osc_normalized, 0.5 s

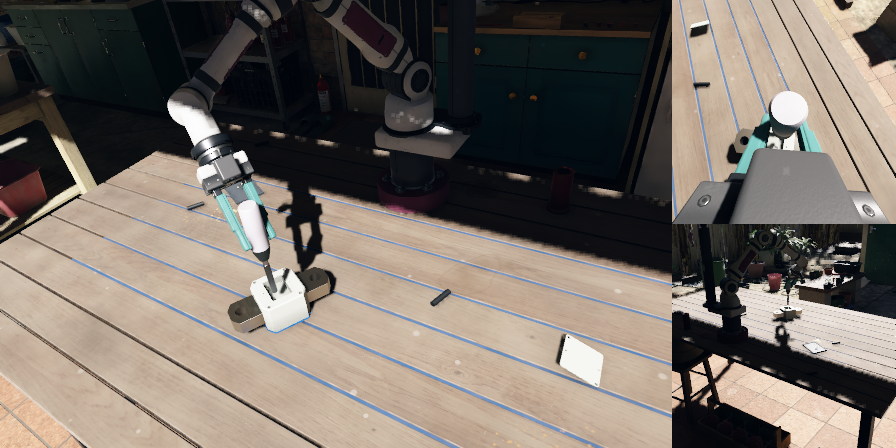R 468 -42 195, 26 59 -77, 91 -42 -1, 33. Camera 872 454 650, -63 -51 -59, -54 83 -14

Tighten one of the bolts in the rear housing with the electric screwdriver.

[0.001, -0.005, -0.023, 0.000, 0.000, 0.000, 1.00]
